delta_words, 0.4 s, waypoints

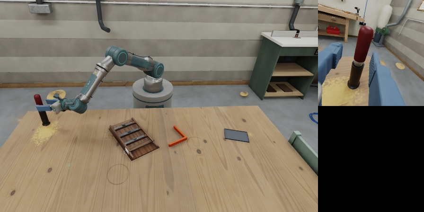R -662 727 1070, -91 17 38, 39 1 92, 62. Base. Camera 1654, 2 56 82, 100 -3 0

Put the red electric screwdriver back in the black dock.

R right 28 down 1 near 10 tipaway 0
